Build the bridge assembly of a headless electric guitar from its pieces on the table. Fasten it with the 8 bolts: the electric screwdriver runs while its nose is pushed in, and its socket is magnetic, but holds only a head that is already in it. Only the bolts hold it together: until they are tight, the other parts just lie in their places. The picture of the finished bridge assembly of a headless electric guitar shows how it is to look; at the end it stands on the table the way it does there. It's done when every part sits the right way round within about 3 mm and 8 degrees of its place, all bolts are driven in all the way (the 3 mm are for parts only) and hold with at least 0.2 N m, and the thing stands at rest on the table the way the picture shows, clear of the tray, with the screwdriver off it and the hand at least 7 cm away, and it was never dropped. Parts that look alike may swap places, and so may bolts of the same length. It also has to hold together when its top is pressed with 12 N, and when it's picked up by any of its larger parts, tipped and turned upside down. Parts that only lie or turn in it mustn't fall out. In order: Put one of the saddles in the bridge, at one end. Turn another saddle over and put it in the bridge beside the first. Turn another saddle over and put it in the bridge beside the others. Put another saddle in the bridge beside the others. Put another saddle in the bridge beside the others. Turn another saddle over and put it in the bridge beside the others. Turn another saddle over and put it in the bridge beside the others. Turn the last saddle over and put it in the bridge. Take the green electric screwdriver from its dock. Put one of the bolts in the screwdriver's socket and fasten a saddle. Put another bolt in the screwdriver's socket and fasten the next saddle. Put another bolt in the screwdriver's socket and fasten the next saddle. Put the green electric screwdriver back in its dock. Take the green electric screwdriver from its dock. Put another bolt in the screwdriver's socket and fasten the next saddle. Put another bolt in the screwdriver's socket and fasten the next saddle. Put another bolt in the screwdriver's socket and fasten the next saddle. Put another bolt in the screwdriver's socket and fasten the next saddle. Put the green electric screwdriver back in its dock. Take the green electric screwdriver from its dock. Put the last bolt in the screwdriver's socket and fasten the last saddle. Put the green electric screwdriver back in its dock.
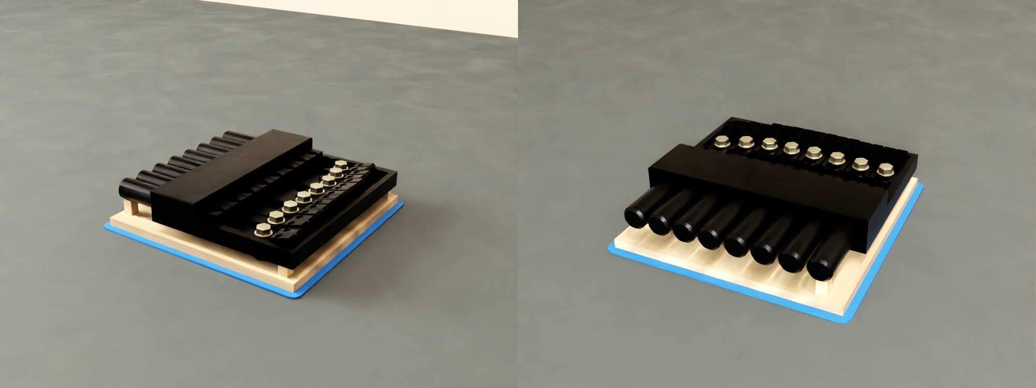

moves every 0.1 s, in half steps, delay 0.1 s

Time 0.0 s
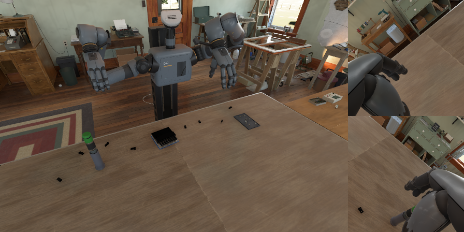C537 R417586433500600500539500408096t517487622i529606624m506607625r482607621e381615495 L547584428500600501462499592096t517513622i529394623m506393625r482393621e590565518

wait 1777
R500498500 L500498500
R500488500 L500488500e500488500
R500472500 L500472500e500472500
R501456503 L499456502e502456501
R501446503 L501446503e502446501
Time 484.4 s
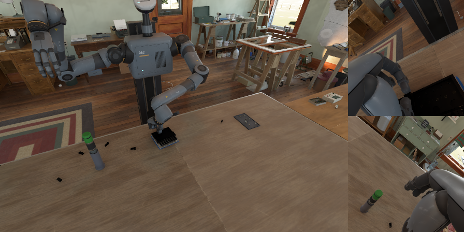C537 R379563419500600500537500407096t517487622i529606623m506607625r482607621e345592481 L473671442500600500563500423000t517467608i525445609m506455563r486457556e536603487

hold
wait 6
Lt503492497
hold
hold
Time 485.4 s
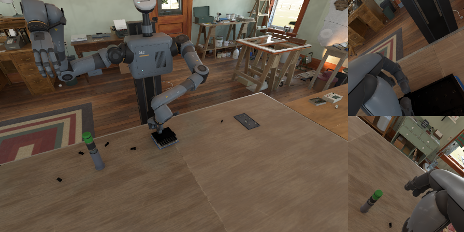C537 R379563419500600500537500407096t517487622i529606623m506607625r482607621e345592481 L473671442500600500563500423000t517467608i525445609m506455563r486457556e536603487

Lt502492496i499507496
hold
hold
hold
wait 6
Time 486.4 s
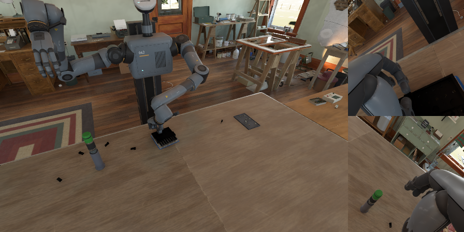C537 R379563419500600500537500407096t517487622i529606623m506607625r482607621e345592481 L473671442500600500563500423000t517467608i525445609m506455563r486457556e536603487

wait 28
L499502502
L499504502
L499506502e499496497
L500504500
L501504498
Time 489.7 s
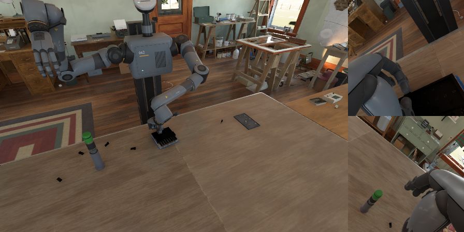C537 R379563419500600500537500407096t517487622i529606623m506607625r482607621e345592481 L473672442500600500563500423000t517467608i525445609m506455563r486457556e536603487

L498504499
L498504499
hold
L500502500
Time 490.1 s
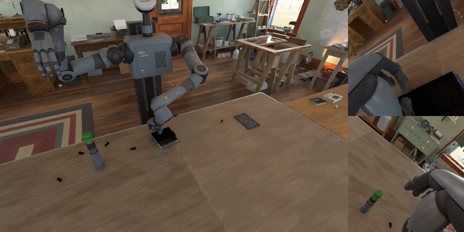C537 R379563419500600500537500407096t517487622i529606623m506607625r482607621e345592481 L473673442500600500563500423000t517467608i525445609m506455563r486457556e535603487

L498502499
L498504499
L500504500
Lt502491496i499507496
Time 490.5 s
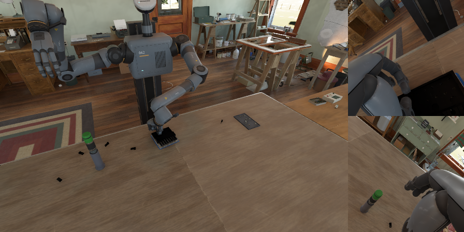C537 R379563419500600500537500407096t517487622i529606623m506607625r482607621e345592481 L472674441500600500563500423000t518466608i525446609m506455563r486457556e535603487

L500500500
hold
hold
hold
